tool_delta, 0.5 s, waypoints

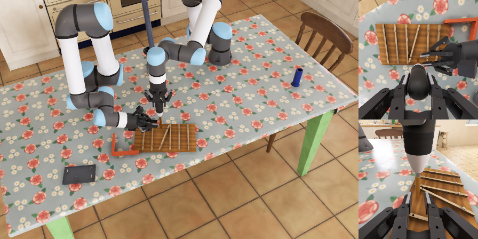R -150 1323 1204, 88 41 24, 26 -1 -97, 26. L -113 1196 1214, -1 100 -5, -100 -1 -1, 35. Camera 2151, -1 73 68, 100 1 0

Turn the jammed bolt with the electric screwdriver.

R500500500 L502499497500500500490
